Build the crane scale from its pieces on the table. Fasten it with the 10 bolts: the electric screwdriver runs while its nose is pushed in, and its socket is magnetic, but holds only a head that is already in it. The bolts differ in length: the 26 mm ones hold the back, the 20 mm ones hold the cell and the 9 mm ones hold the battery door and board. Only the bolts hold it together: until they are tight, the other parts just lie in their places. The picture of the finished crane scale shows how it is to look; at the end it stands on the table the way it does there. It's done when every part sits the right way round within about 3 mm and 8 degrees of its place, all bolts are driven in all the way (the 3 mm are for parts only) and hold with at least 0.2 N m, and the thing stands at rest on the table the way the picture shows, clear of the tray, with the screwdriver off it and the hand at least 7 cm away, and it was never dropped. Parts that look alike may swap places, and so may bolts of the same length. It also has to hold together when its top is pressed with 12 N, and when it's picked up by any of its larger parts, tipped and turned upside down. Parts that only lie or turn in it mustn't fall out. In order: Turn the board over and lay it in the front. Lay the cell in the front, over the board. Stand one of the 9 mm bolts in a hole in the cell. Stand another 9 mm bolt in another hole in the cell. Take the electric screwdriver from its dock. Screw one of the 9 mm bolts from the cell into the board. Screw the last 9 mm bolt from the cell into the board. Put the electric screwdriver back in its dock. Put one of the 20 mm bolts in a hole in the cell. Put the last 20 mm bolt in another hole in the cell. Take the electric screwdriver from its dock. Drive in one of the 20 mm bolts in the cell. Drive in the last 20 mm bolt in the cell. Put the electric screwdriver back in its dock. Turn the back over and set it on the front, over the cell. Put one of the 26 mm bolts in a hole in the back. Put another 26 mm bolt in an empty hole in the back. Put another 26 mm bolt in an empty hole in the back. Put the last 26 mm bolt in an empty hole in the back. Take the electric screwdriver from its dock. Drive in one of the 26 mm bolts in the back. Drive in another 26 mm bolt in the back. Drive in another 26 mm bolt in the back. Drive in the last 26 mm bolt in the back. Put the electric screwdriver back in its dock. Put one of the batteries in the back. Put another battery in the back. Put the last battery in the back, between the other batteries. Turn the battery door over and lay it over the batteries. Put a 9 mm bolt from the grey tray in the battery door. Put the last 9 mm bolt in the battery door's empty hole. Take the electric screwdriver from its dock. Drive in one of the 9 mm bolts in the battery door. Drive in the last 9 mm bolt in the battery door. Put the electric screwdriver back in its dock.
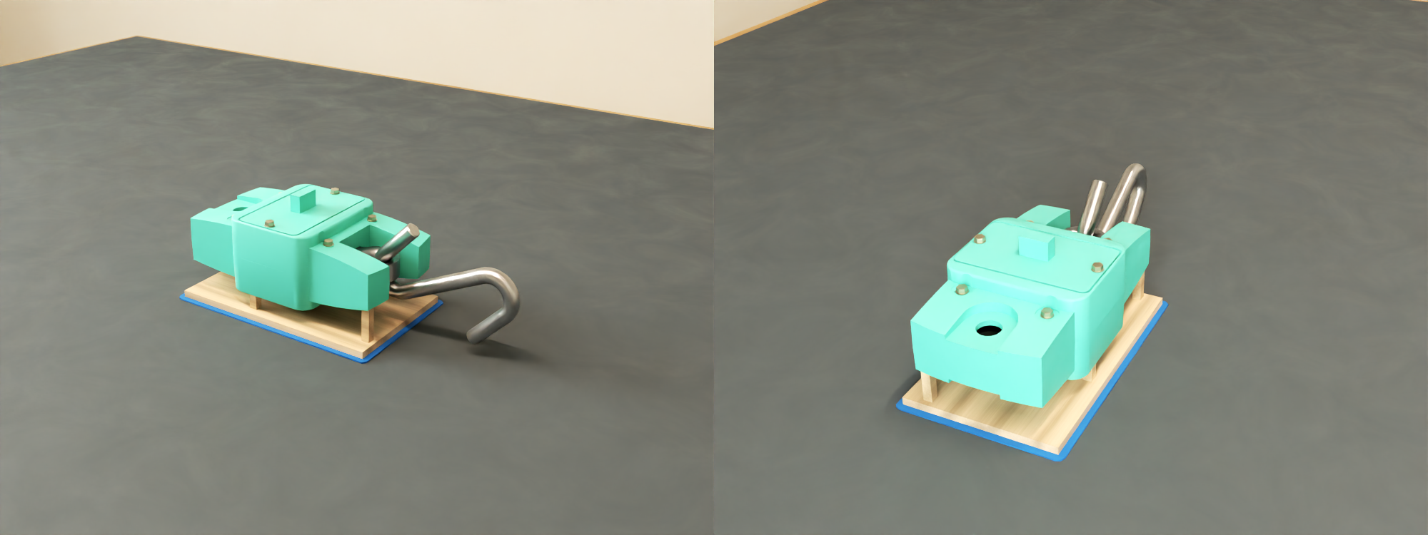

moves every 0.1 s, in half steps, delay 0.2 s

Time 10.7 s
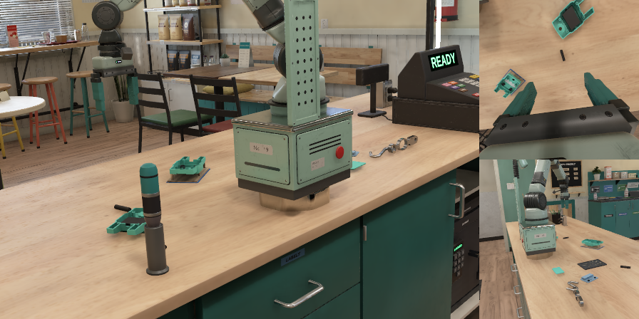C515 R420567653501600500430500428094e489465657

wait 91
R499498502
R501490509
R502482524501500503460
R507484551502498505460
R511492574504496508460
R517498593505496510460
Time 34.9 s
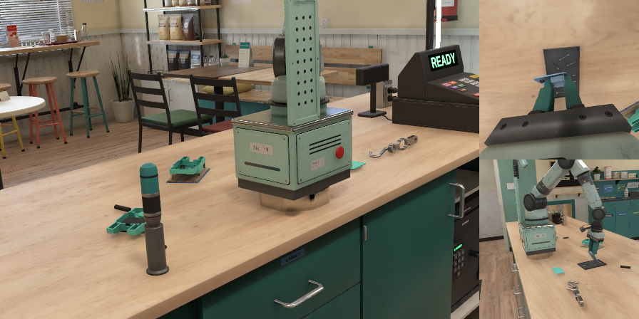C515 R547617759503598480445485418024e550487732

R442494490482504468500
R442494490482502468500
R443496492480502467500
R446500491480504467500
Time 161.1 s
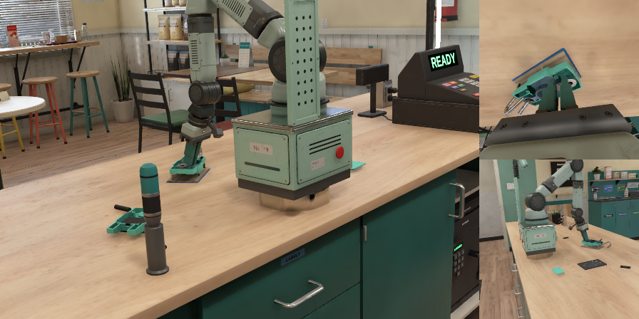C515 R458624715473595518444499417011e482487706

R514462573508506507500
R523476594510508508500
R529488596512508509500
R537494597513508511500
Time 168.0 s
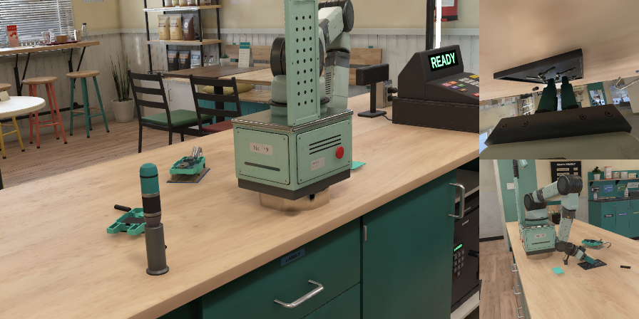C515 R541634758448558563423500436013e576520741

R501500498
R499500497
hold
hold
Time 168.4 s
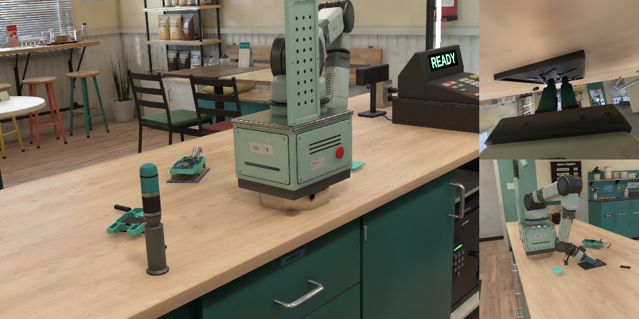C515 R541634758448558563423500436013e576521741

hold
hold
hold
R500500500500500500487
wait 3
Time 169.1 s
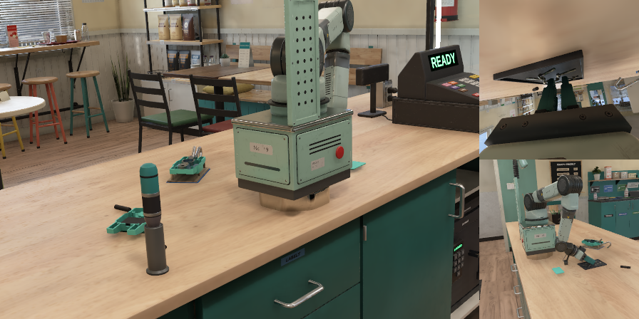C515 R541634758448558563423500436013e576521741

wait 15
R500498500
R500490500
R499478502
R488462515498500495500
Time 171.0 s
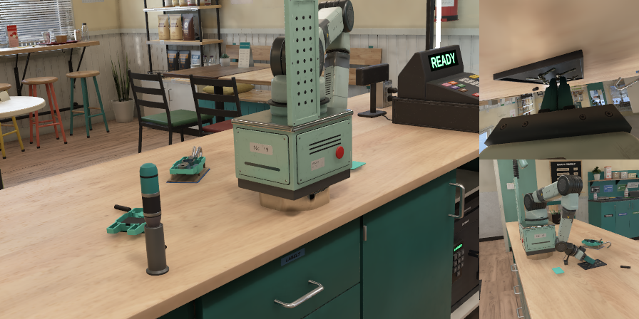C515 R541634758448558563423500436006e576521741

R474452531495498490500
R458454551493496483500
R443462564491494478500
R431472567490494475500
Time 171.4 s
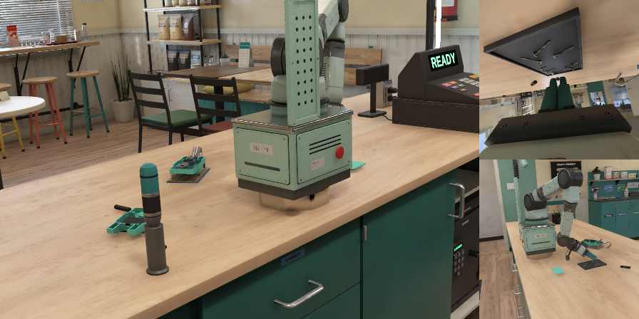C515 R538626761450561562423502436006e570510740

R424480564490494475500
R419486560490492475500
R412488555488492474500
R408486543488492474500
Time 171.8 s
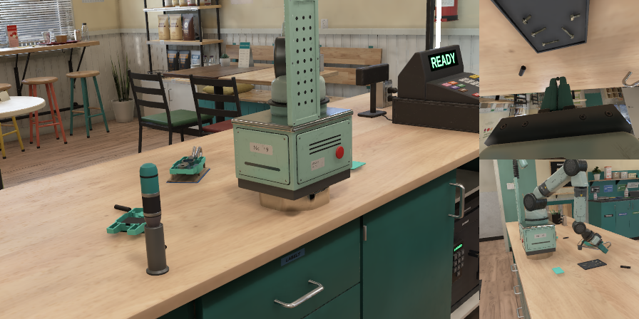C515 R526620773458572556427510433006e548496738

R404484531488492474500
R401484520486490474500
R401488509486490474500
R402492494486490474500
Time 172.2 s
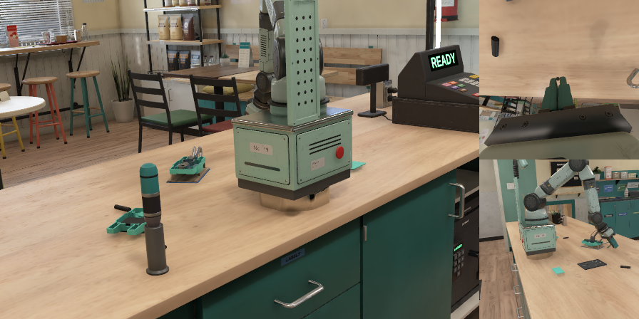C515 R504617784471584546435517426006e527490734

R401496481486490474500
R399494468484490475500
R401492456484490475500
R410494442484488475500
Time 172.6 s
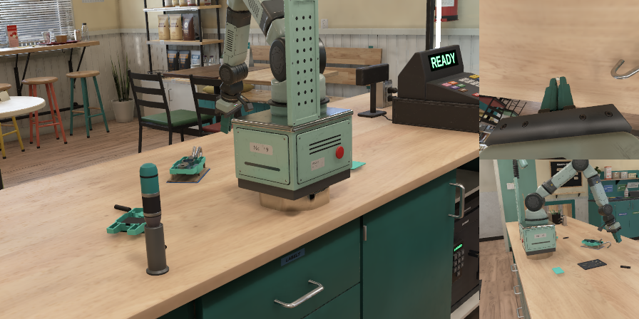C515 R483615783485593534444521419006e507489727

R417494429482488474500
R431494422481488476500
R440494414481488476500
R451496408480488478500
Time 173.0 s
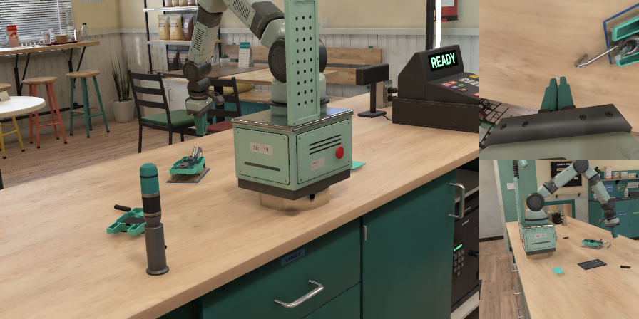C515 R463614771501598522455520413006e492491720

R459498402480488478500
R469500397480488478500
R477502394480490480500
R484508392480490480500
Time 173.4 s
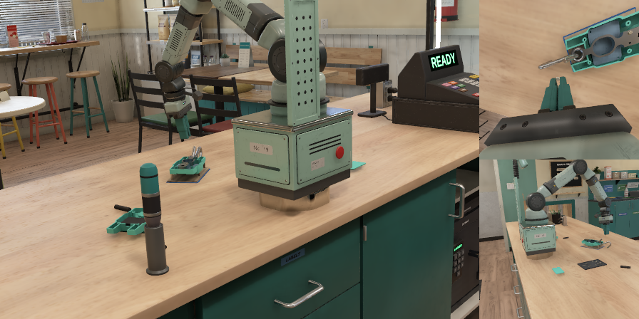C515 R452613751516598508467513407006e483492713

R492514399481490482500
R498522412482492485500
R501528432485494488500
R505534457492496493500
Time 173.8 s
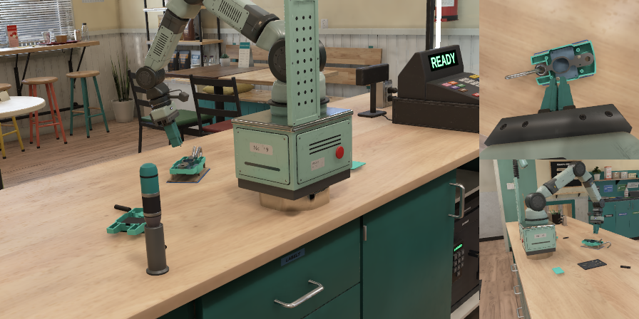C515 R449614728530595496476504403006e476494707

R503536480497498497500
R502530494
R500520500
R502510501
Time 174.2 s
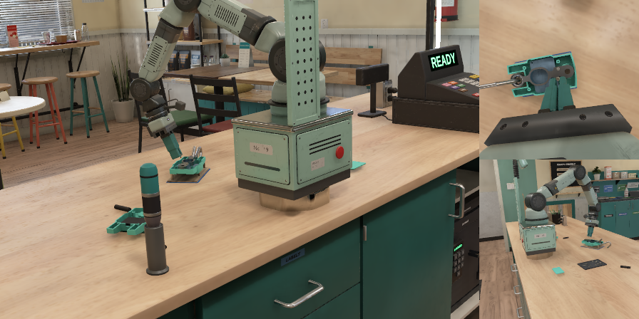C515 R449621718536593491479499402006e472500706

hold
hold
hold
hold
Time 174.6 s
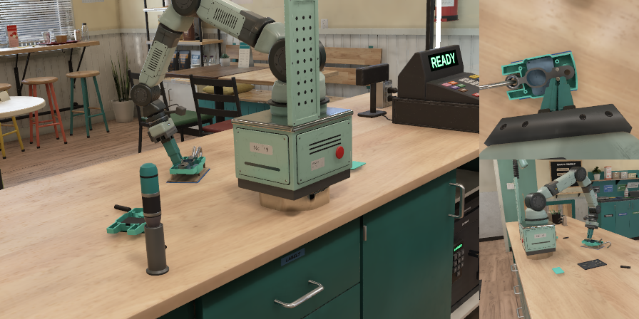C515 R450624718536593491479499402006e471502706

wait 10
R498502499
hold
R500504500
R500506500
R500506500
R500504500
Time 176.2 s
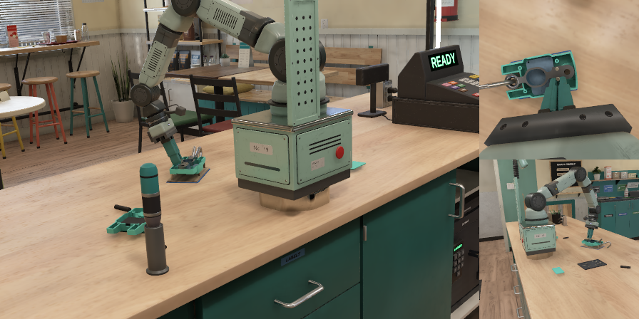C515 R449624718536593491479499402006e471502706

R500504500
hold
hold
hold
R500502500
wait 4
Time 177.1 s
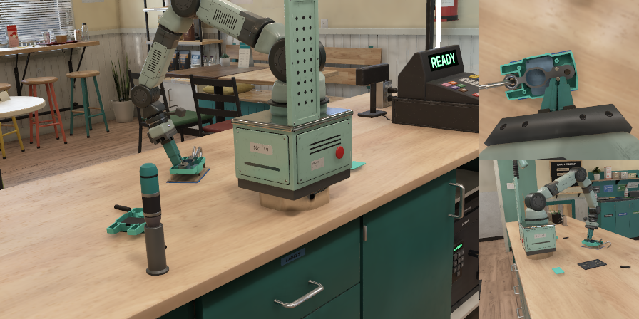C515 R449625718536593491479499402006e470503706

hold
hold
hold
hold
hold
hold
hold
hold
hold
Re496500494
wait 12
R500500500
hold
R501500498
hold
hold
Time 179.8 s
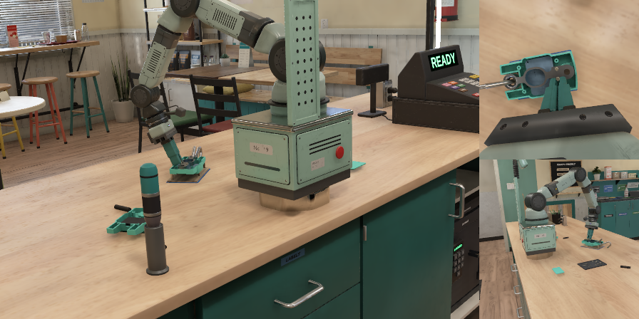C515 R449625718536593491479499402006e470502706

R502502501
hold
R501504503
hold
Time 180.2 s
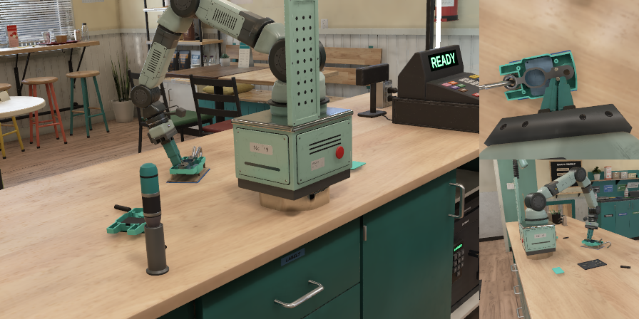C515 R449625718536593491479499402006e470502706

R499502502
hold
R498502499
R498504499
hold
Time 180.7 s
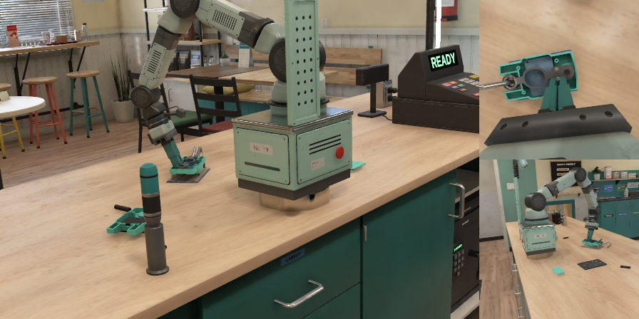C515 R449625718536593491479499402006e470503706

R500502500
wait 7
Re495500492
hold
hold
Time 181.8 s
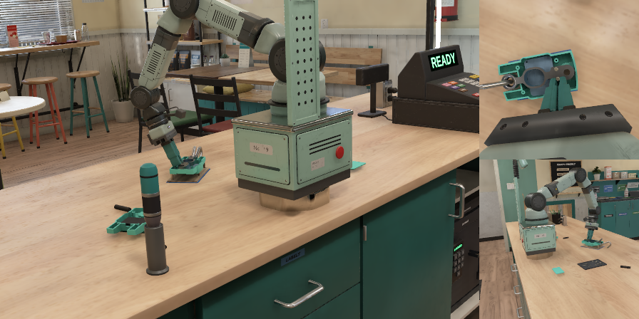C515 R449626718537593491479499402006e469503706

hold
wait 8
R501502498500500500514
R501502498500500500505
hold
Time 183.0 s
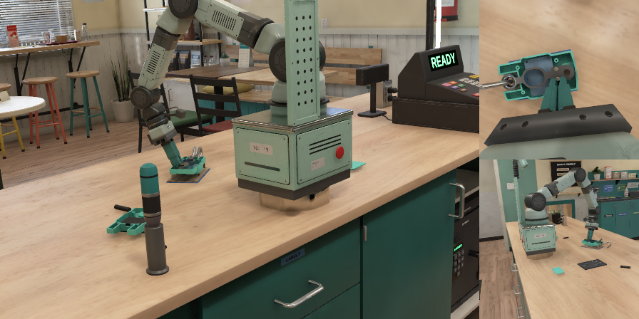C515 R449626718536593491479499402006e469503705

hold
hold
hold
hold
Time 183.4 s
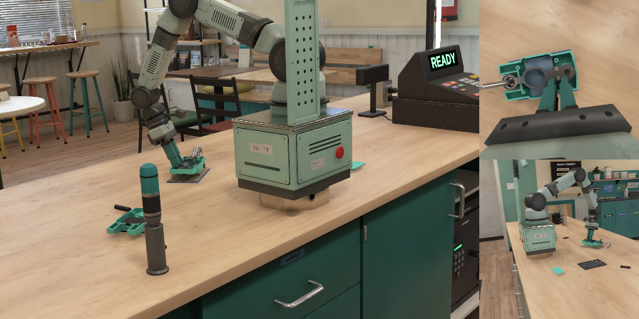C515 R449626718536593491479499402011e469503705

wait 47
R500500500
R500490500
R500476500
R501454496
R500440483499496502540
R497436454496492505540
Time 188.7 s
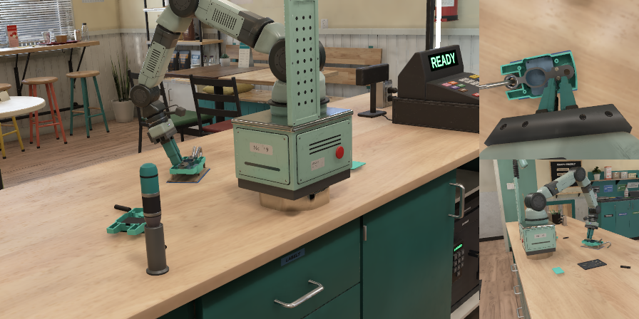C515 R449623718537593491479499402011e469501704

R492438427496488505540
R490444411495486507528
R491452403495484507500
R493458402495484507500
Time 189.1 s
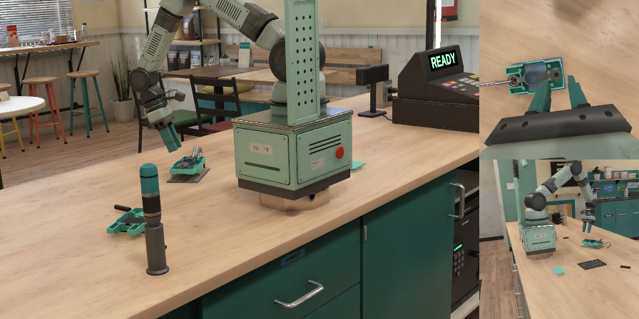C515 R449612711534593491483497402035e474490698

R493458395495482507500
R496462394495482507500
R496466394495484509500
R495466396495484509500
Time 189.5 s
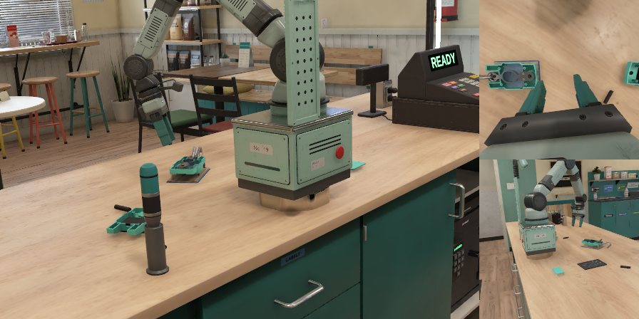C515 R447601688530595493497493400055e478479687

R495466396497484508500
R494468398497482508500
R496470399497482508500
R497472397497484508500
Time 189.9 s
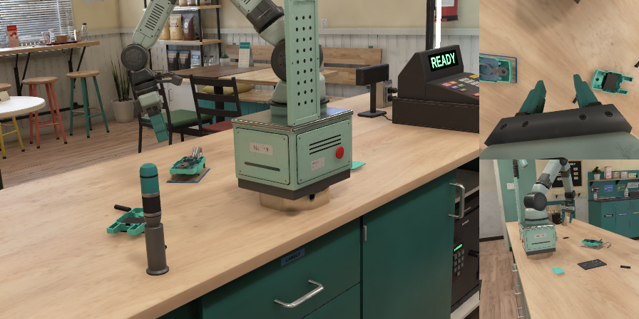C515 R446593665525597494510491401055e482472676

R498474399497484508500
R498474399497482508500
R500472396497482508500
R501476396497482508500
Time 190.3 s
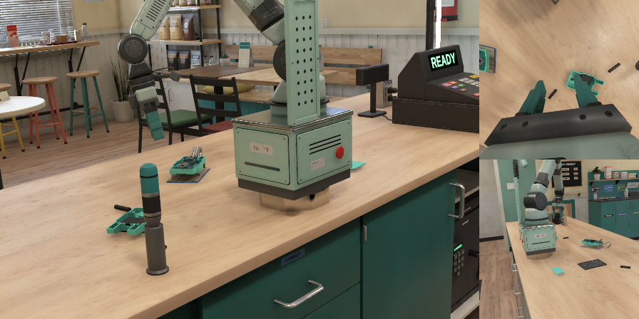C515 R446587643520598495523490403055e484469666

R502480401498484506500
R503480397498482506500
R504478395497482508500
R507476392499482508500
